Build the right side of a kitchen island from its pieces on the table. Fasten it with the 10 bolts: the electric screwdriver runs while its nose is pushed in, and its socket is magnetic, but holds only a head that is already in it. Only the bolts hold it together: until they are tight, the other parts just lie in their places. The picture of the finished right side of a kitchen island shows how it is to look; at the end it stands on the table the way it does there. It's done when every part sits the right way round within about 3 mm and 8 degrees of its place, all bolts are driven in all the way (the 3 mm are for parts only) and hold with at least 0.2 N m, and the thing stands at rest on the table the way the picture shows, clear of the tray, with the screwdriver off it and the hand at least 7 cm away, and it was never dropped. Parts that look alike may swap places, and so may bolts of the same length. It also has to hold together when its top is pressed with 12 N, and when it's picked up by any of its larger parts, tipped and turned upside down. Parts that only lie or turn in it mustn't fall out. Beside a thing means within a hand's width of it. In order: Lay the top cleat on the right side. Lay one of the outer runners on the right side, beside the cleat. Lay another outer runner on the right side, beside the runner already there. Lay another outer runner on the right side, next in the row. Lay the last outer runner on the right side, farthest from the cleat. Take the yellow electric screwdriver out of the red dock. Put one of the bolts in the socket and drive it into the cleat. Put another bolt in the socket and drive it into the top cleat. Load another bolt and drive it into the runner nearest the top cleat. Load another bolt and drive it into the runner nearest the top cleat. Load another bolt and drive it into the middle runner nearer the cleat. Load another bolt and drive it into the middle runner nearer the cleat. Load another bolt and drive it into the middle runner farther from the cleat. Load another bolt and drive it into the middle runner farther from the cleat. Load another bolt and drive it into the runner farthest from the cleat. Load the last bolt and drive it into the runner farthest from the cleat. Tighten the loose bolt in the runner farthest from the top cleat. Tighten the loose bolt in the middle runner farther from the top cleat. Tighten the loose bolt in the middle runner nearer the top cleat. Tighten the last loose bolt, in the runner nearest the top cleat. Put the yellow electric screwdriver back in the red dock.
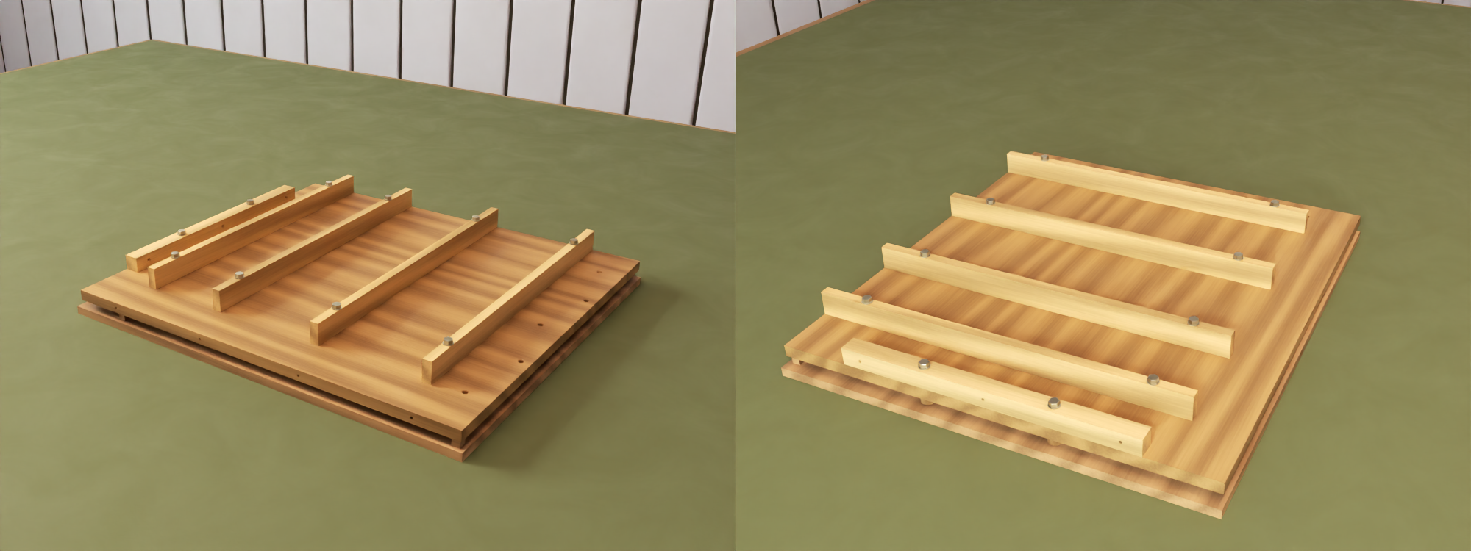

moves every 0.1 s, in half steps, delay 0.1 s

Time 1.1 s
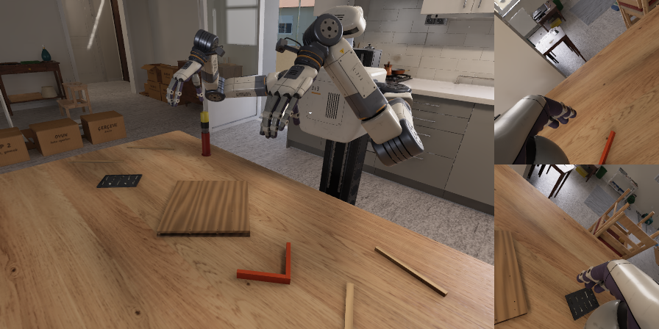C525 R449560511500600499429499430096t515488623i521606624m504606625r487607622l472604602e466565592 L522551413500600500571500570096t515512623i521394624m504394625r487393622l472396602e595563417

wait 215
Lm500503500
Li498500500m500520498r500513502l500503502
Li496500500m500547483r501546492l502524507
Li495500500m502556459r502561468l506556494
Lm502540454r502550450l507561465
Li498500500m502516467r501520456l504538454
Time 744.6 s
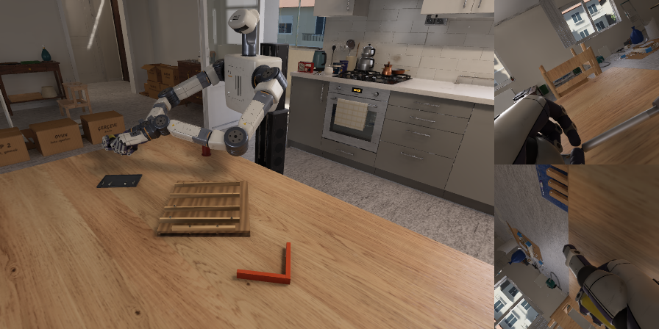C525 R332615564415461466457590504000t568593580i522546586m505542582r489540579l471546576e394590653 L370622528450586492572547551001t518464607i519442608m507455564r490457557l478459551e492605524

L512484499t500504500i499497500r500501505l500501504
Lt500500499i499500500m499500506r500501503l500501503
Lt500498499m499500505r500500502l500500502
Lm500501505r500500502
Lm500500502r500500502
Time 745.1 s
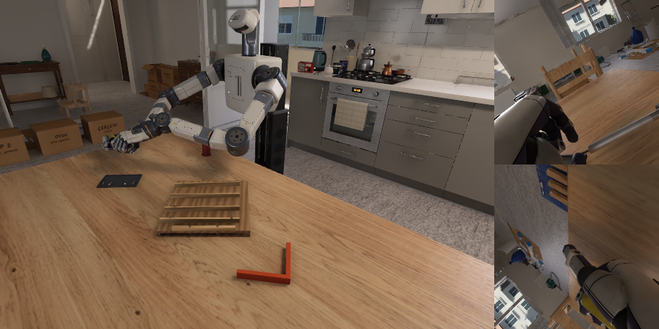C525 R332615564415461466457590504000t568593580i522546586m505542582r489540579l471546576e394590653 L371620528450586492572547551005t518468606i518439608m506456573r490459563l478460557e493604523

Lm500500501r500500502l500500502
Lr500500502
hold
Lr500501502l501501501
Lr500501501
hold
Lm500500501
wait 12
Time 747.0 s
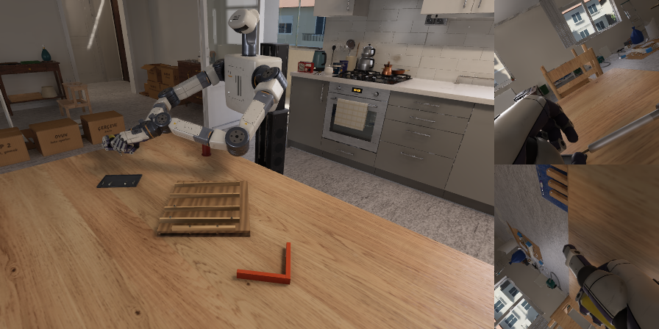C525 R332615564415461466457590504000t568593580i522546586m505542582r489540579l471546576e394590653 L371620528450586492572547551005t518467606i518439608m506457574r490460566l479461559e493604523

hold
hold
hold
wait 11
R506494496501498503500 L504494500
R522486486504492511500 L512484497
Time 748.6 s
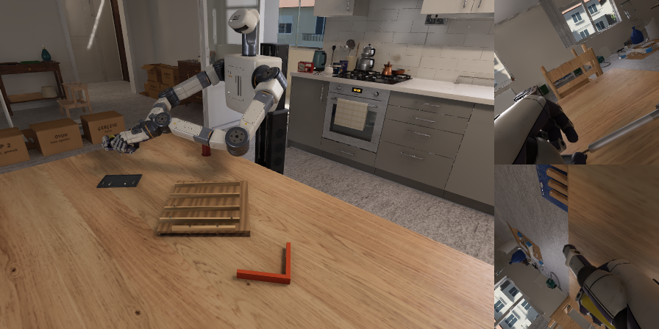C525 R332615564415461466457590504000t568593580i522546586m505542582r489540579l471546576e394590653 L371620528450586492572547551005t518467606i518439608m506457574r490460566l479461559e493604523

R541474473505484522500 L527478490502502496500e518484475
R561462460507476532500 L540480476500508491500
R574454450511472538500 L551490462499512484500
R578452446512470541500 L558502452498514479500
R578452446511470543500 L559508448499516478500
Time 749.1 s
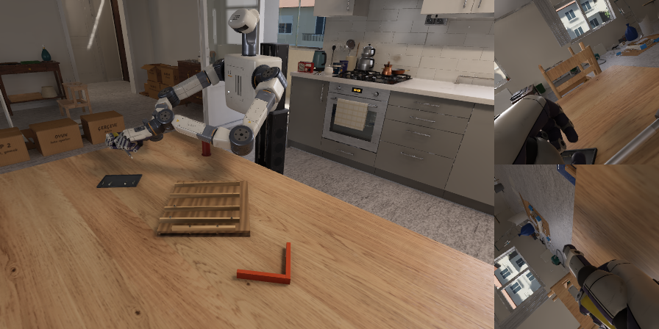C525 R345607556432446450437578501000t568593580i522546586m505542582r489540579l471546576e394589652 L379617523456589494578542547005t518467606i518439608m506457574r490460566l479461559e501599515

R577450448510470544500 L559510444500518476500
R578450450511470543500 L559510444500518476500t500499500i500501500e548452454
R576450449513470543500 L562512443500516476500
R575452449513470543500e491468481 L561512444500516476500
R573450448511470543500 L560512446500516476500
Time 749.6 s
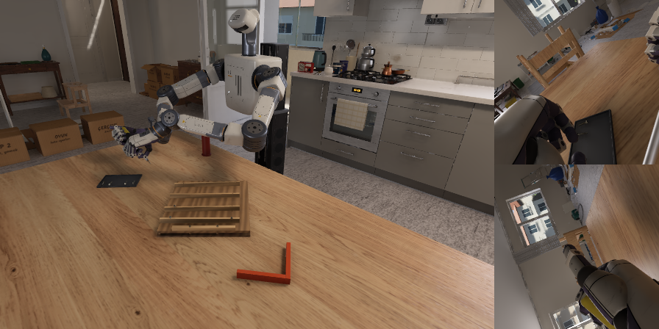C525 R365595542470433432414550488000t568593580i522546586m505542582r489540579l471546576e393585649 L395620510473596498590526535004t518467606i518439608m506457574r490460566l479461559e512589504

R573450448511470543500 L557514447499518478500
R572450445511470543500 L557514447499518478500
R572450445513470543500 L554512450499516478500
R574448444513468543500e496446470 L549510456498514479500
R574448444512470545500 L541508464499512482500
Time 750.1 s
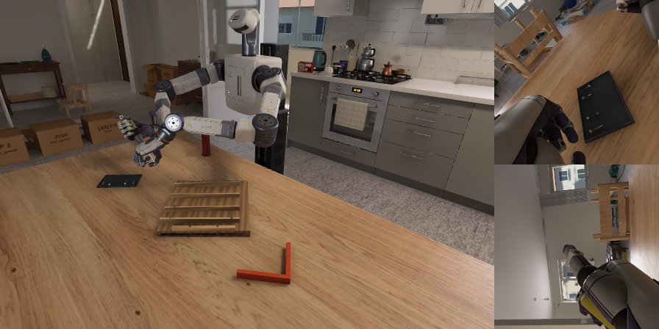C525 R385583529512437423407520469000t568593580i522546586m505542582r489540579l471546576e392575643 L409624497492600500597508522004t518466606i518439608m506457574r490460566l479461559e519582500

R573446441513470543500 L530506474500510487500
R574446440512470545500 L522504481
R572442441513470543500e505428460 L510502492500502496500
R573444443513470543500
R571444447512472541500i500498496
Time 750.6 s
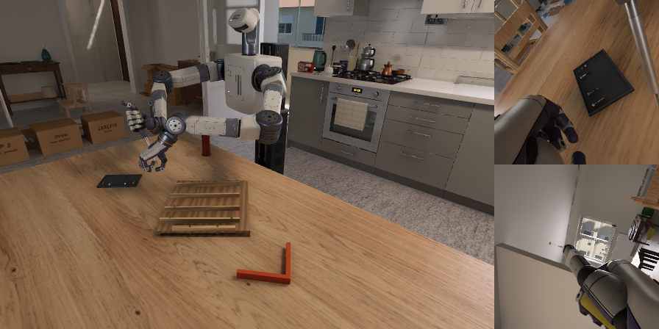C525 R404572515552456426416491447000t568594580i522546586m505542582r489540579l471546576e393560633 L415625492500600500599500516004t518466606i518439608m506457574r490460566l479461559e521581499

R562450452512476536500e514448469
R548462463509482528500 Le501492498
R531474477506488520500e509476486
R514484489r500500495
R503496497503498503500
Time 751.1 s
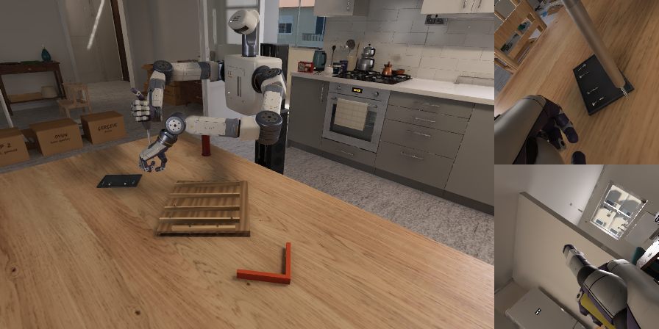C525 R417563506571476434430475433000t568594580i522546586m505542582r489540579l471546576e396552627 L415625492500600500599500516004t518466606i518439608m506457574r490460566l479461559e521581499

hold
hold
R501498503501500503500
hold
B499507508
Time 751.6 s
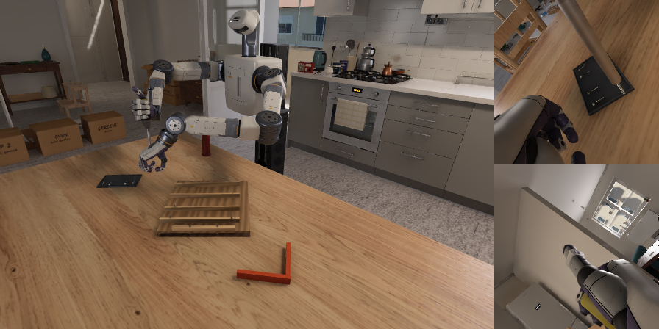C525 R417563506572477434430475432000t568594580i522545586m505542582r489540579l471546576e396552628 L415625492500600500599500516004t518466606i518439608m506457574r490460566l479461559e521581499

R500500500 B497521522
B494537539
B492548550
B494549551
B497541542
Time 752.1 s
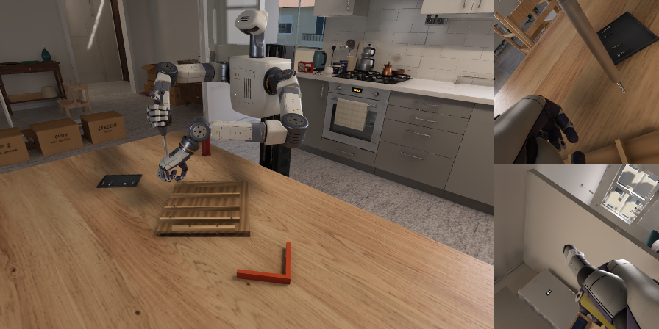C525 R448563481580478445440475424000t568594580i522545586m505542582r489540579l471546576e411552599 L448625467500600500596500529004t518466606i518439608m506457574r490460566l479461559e551581488

B499525526
B500512513
B500514515
B500529529
B501544543
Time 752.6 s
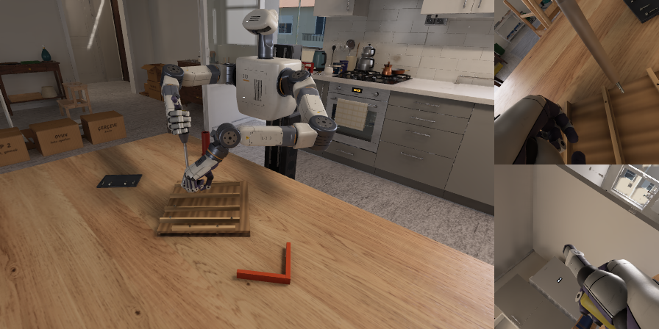C525 R465563469584476451446475419000t568594580i522545585m505542582r489540579l471546576e421552581 L467624454501600499593500537004t518466606i518439608m506457574r490460566l479461559e571581482

B502551550
B503548546
B504535534
B503518518
hold
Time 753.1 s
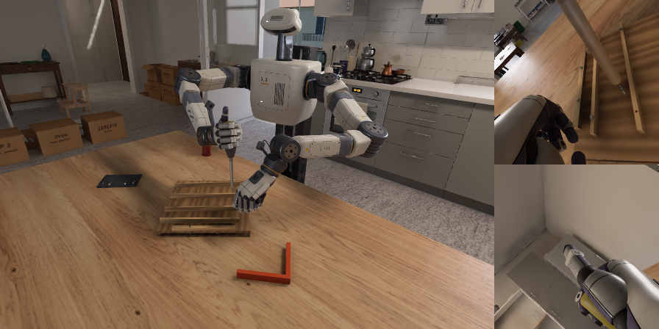C525 R504563443590477464459476412000t568594580i522545585m505542582r489540579l471546576e441552551 L507625430499600500587500550004t518466606i518439608m506457574r490460566l479461559e603581473

hold
hold
R504498500501500503500
hold
hold
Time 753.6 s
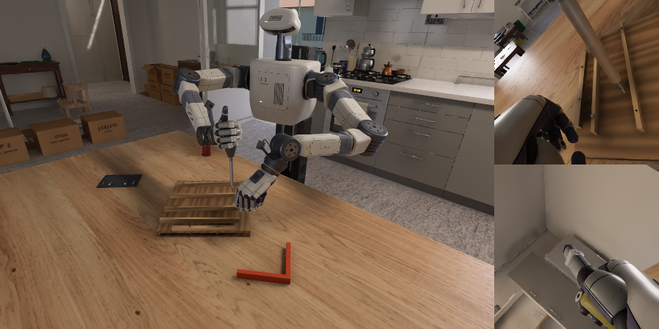C525 R502563444590478463458475413000t568594580i522545585m505542582r489540579l471546576e441552551 L505625431500600500587500550004t518466606i518439608m506457574r490460566l479461559e602581474

hold
hold
hold
hold
hold
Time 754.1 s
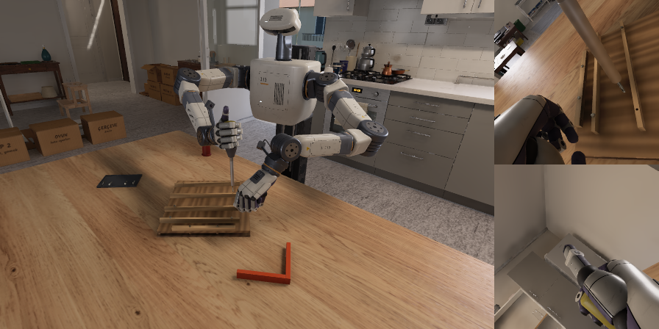C525 R502563444590477463458476413000t568594580i522545585m505542582r489540579l471546576e441552551 L505625431500600500587500550004t518466606i518439608m506457574r490460566l479461559e602581474

hold
R500508500 L499504502
R498526499 L497516501
R498540499 L497526501
R499538497 L498528499
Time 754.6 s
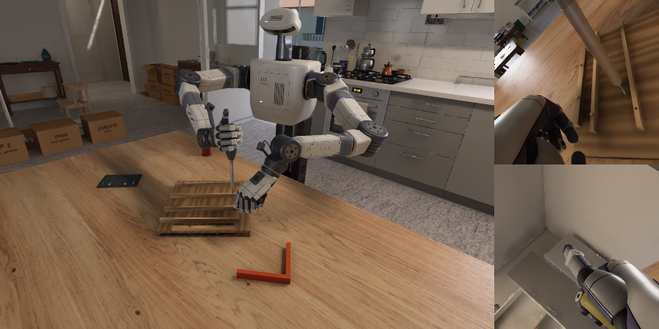C525 R502567444590478463458475413000t568594580i522545585m505542582r489540579l471546576e441554551 L505628431500600500587500550004t518466606i518439608m506457574r490460566l479461559e602582474

R501530498 L498520499
R503516499
R502510501
R499506502 L500500500
R499508502
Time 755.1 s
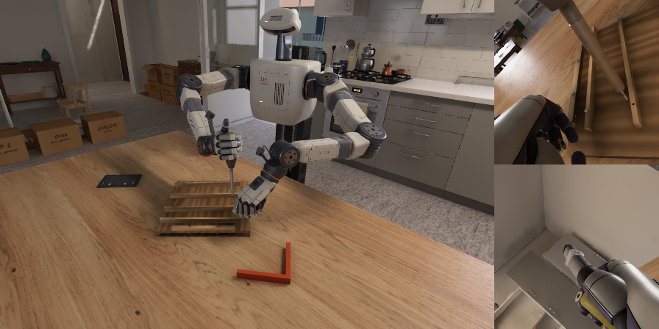C525 R502572444590477463458475413000t568594580i522545585m505542582r489540579l471546576e442558550 L505630431500600500587500550004t518466606i518439608m506457574r490460566l479461559e602583474

R500508500
hold
R500502500
hold
hold
hold
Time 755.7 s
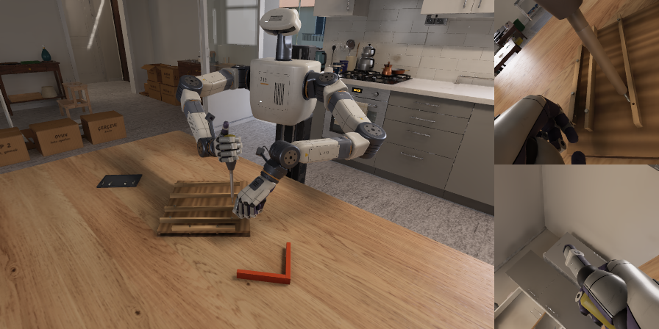C525 R502574444590477463458475413000t568594580i522545585m505542582r489540579l471546576e443559550 L505630431500600500587500550004t518466606i518439608m506457574r490460566l479461559e602583474

hold
hold
hold
hold
hold
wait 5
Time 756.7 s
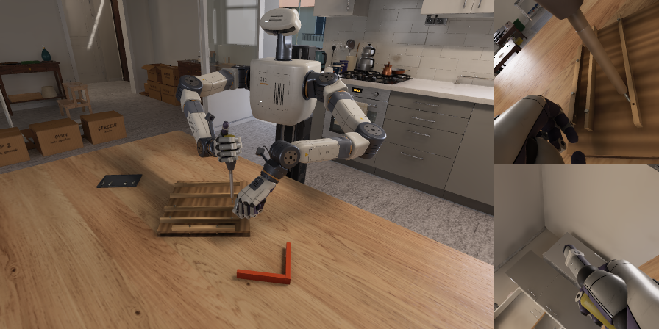C525 R502573444590477463458476413000t568594580i522545585m505542582r489540579l471546576e443559550 L505630431500600500587500550004t518466606i518439608m506457574r490460566l479461559e602583474

hold
hold
hold
hold
hold
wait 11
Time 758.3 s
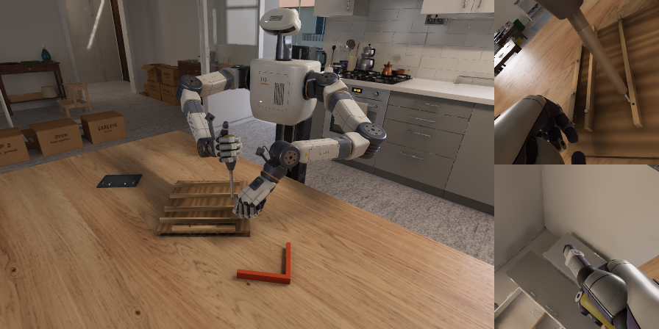C525 R502573444590477463458476413000t568594580i522545585m505542582r489540579l471546576e443559550 L505630431500600500587500550004t518466606i518439608m506457574r490460566l479461559e602583474

hold
hold
hold
hold
hold
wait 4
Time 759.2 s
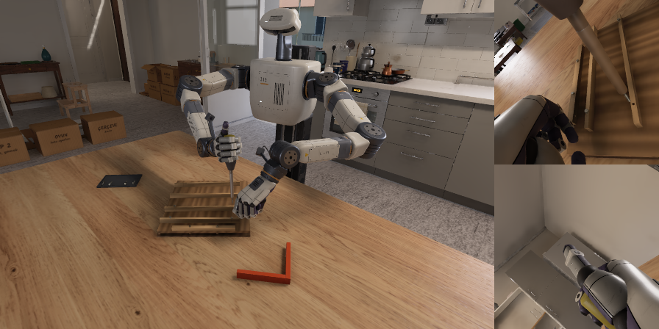C525 R502573444590477463458476413000t568594580i522545585m505542582r489540579l471546576e443559550 L505630431500600500587500550004t518466606i518439608m506457574r490460566l479461559e602583474

R499500502
R499504502
R497508501e496516505
R497510501
R497510501
R499508502
R502506501
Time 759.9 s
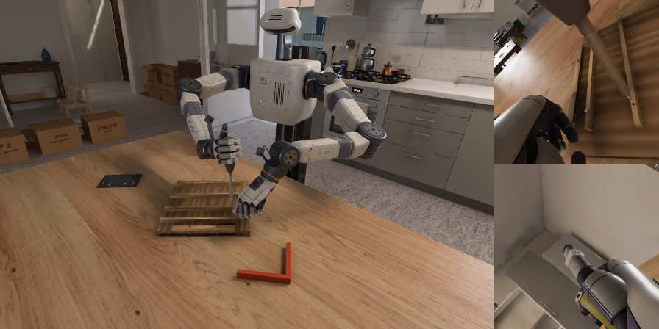C525 R501576444590477463458476413000t568594580i522545585m505542582r489540579l471546576e442562551 L505630431500600500587500550004t518466606i518439608m506457574r490460566l479461559e602583474

R502504501
R502502501
R502504501
hold
hold
hold
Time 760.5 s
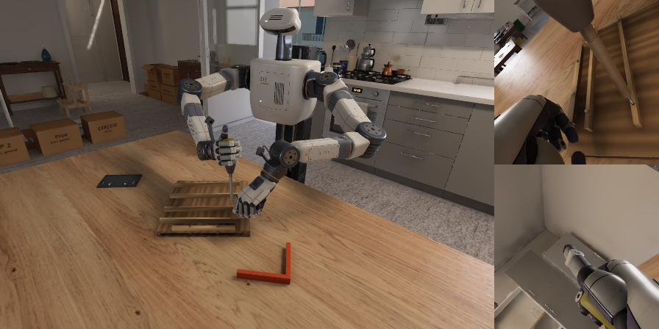C525 R502577444590478463458475413000t568594580i522545585m505542582r489540579l471546576e442562550 L505630431500600500587500550004t518466606i518439608m506457574r490460566l479461559e602583474

hold
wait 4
R498502499
R498498499
R498494499
R498488499
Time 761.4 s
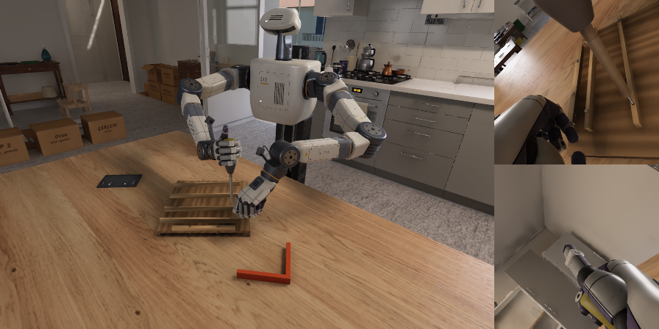C525 R502577444590478463458475412000t568594580i522545585m505542582r489540579l471546576e442562551 L505630431500600500587500550004t518466606i518439608m506457574r490460566l479461559e602583474

R500486500
R501486503
R501490503
hold
R500496500
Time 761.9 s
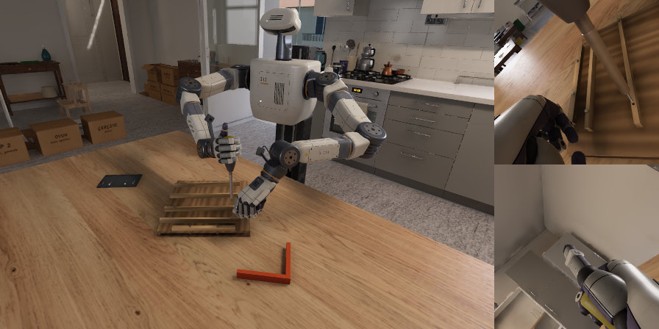C525 R501574444590477463458476413000t568594580i522545585m505542582r489540579l471546576e442561551 L505630431500600500587500550004t518466606i518439608m506457574r490460566l479461559e602583474

hold
hold
hold
hold
hold
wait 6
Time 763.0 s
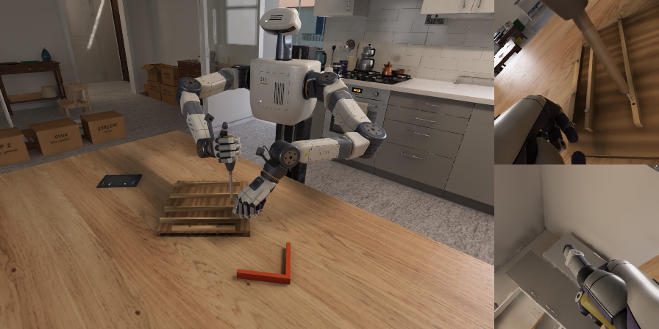C525 R501574444590477463458476413000t568594580i522545585m505542582r489540579l471546576e442561551 L505630431500600500587500550004t518466606i518439608m506457574r490460566l479461559e602583474

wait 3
R500500500
R502502501
R502506501
R502506501
R500506500
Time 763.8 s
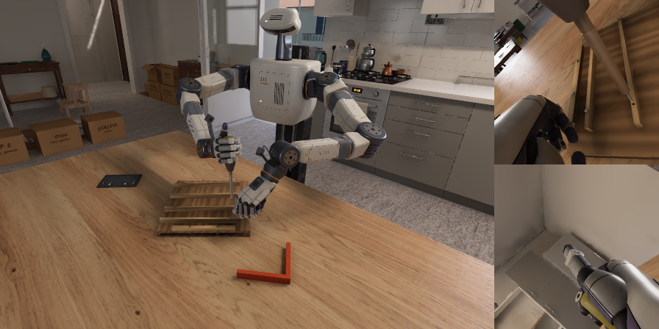C525 R502575444590477463458476413000t568594580i522545585m505542582r489540579l471546576e442561551 L505630431500600500587500550004t518466606i518439608m506457574r490460566l479461559e602583474

R500506500
hold
R500502500
R500502500
hold
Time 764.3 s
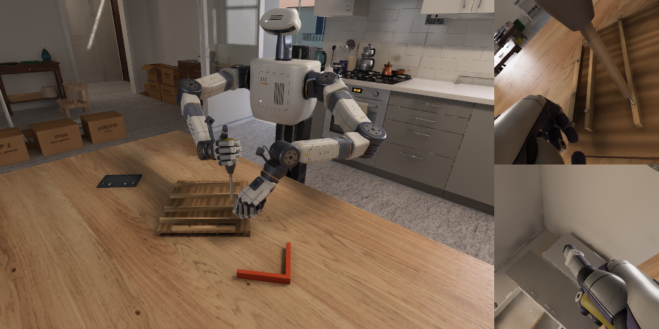C525 R502576444590477463458475413000t568594580i522545585m505542582r489540579l471546576e442562551 L505630431500600500587500550004t518466606i518439608m506457574r490460566l479461559e602583474

R501502503
R499502502
hold
hold
hold
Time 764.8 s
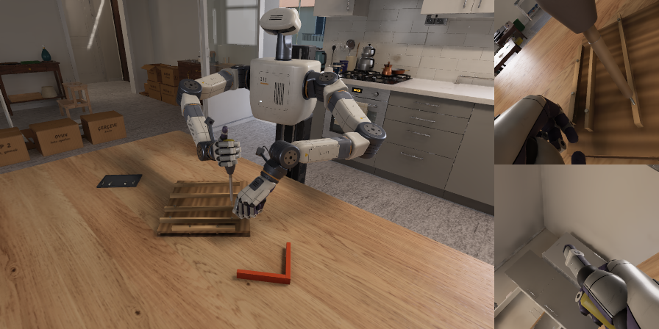C525 R501577444590477463458476413000t568594580i522545585m505542582r489540579l471546576e442562551 L505630431500600500587500550004t518466606i518439608m506457574r490460566l479461559e602583474

hold
hold
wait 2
R502502501
R500506500
R500508500
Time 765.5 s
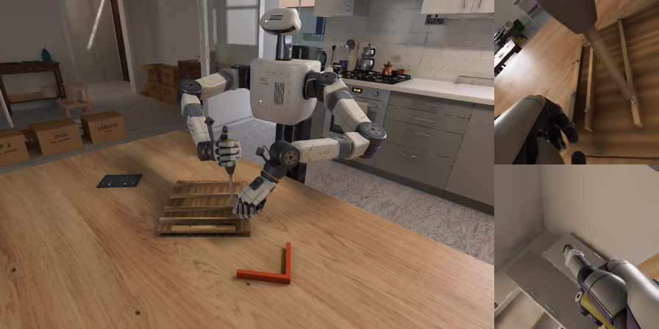C525 R502578445590477463458476413000t568594580i522545585m505542582r489540579l471546576e442563551 L505630431500600500587500550004t518466606i518439608m506457574r490460566l479461559e602583474

R500506500
R502506501
R502506501
R502506501
R500506500
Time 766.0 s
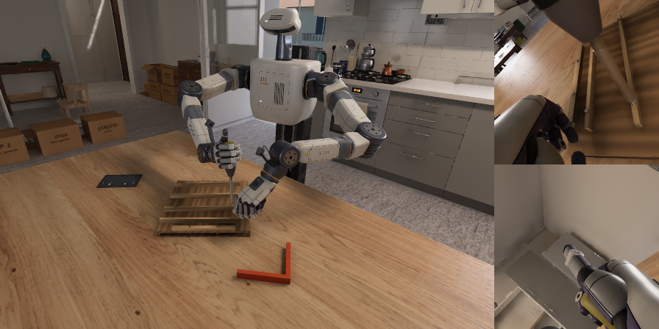C525 R502579444590477463458476413000t568594580i522545585m505542582r489540579l471546576e443564550 L505630431500600500587500550004t518466606i518439608m506457574r490460566l479461559e602583474

hold
R501500498
R502498496
hold
R499500497
